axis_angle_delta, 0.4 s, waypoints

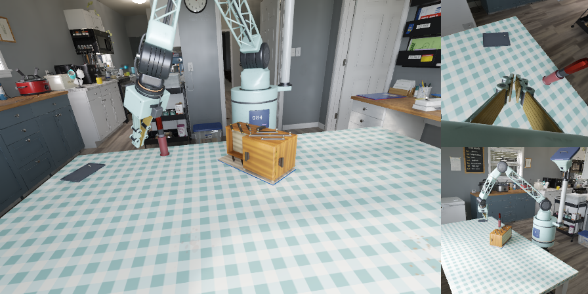R 528 -600 150, -36 -42 -83, -79 61 4, 5. Base. Camera 1327 -337 430, -92 7 -39, 10 99 -6

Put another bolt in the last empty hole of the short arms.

position: 3.2 13.9 2.7; rotation: 0.82 -0.54 0.21 17.5; gripper: 0.0
